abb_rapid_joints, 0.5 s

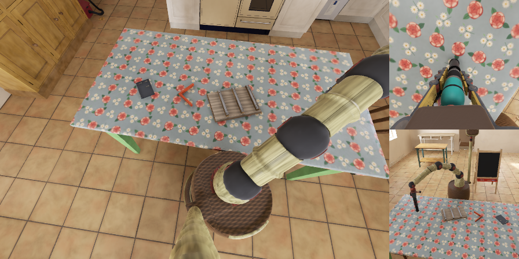R joints 71 41 19 56 0 64 25, 272 -716 904, 0 -1 -100, -99 10 0, 34. Torso joints 155. Base. Camera 30 164 1624, 39 -12 -91, -31 -95 0
MoveAbsJ [71.1,41.2,18.6,56.4,-0.1,63.7,24.8], vmax, fine, tool0;
g_MoveTo 33.7;
Set_torso [154.5];
Set_base [0.0,0.0,0.0];

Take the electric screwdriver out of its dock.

MoveAbsJ [71.0,41.2,18.5,56.3,-0.1,63.9,24.9], vmax, fine, tool0;
g_MoveTo 0.0;
Set_base [-0.1,-0.2,0.0];
